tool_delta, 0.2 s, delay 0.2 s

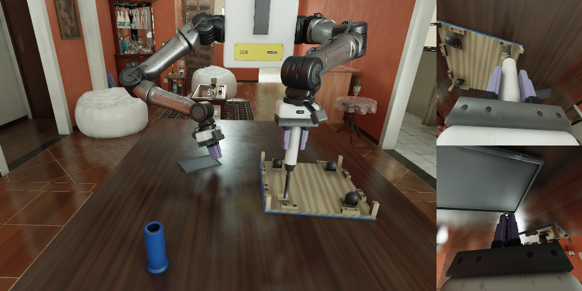R -4 425 912, 31 91 -27, 65 0 76, 2. L 192 254 625, -1 100 -3, -100 -1 1, 30. Base. Camera 466, 0 39 92, 100 -1 0

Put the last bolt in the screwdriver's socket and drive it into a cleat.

R498500496500500500499 L500500499500500500471 B500500500
